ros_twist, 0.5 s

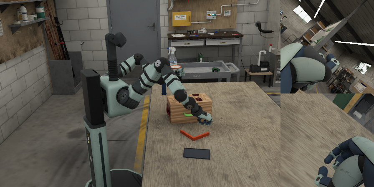R 403 -523 142, 14 26 -96, 87 -50 0, 2, tips 15 29 90, 15 51 92, 5 37 62, -8 34 56. L 464 -201 376, -12 -95 30, -98 5 -22, 0, tips 33 -54 86, 17 -30 64, 4 -28 61, -8 -27 55. Base. Camera -539 -1699 892, 39 85 -34, 90 -43 -5

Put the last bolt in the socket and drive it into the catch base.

right_twist: {linear: {x: 0.000, y: 0.000, z: 0.000}, angular: {x: 0.00, y: 0.00, z: 0.00}}
right_gripper: {position: 0.002}
right_thumb: {thumb_x: 0.000, thumb_y: 0.000, thumb_z: 0.000}
right_index: {index_x: 0.000, index_y: 0.000, index_z: 0.000}
right_middle: {middle_x: 0.000, middle_y: 0.000, middle_z: 0.000}
right_ring: {ring_x: 0.000, ring_y: 0.000, ring_z: 0.000}
left_twist: {linear: {x: 0.001, y: 0.000, z: 0.007}, angular: {x: 0.00, y: 0.00, z: 0.00}}
left_gripper: {position: 0.000}
left_thumb: {thumb_x: 0.000, thumb_y: 0.000, thumb_z: 0.000}
left_index: {index_x: 0.000, index_y: 0.000, index_z: 0.000}
left_middle: {middle_x: 0.000, middle_y: 0.000, middle_z: 0.000}
left_ring: {ring_x: 0.000, ring_y: 0.000, ring_z: 0.000}
cmd_vel: {linear: {x: 0.000, y: 0.000}, angular: {z: 0.000}}
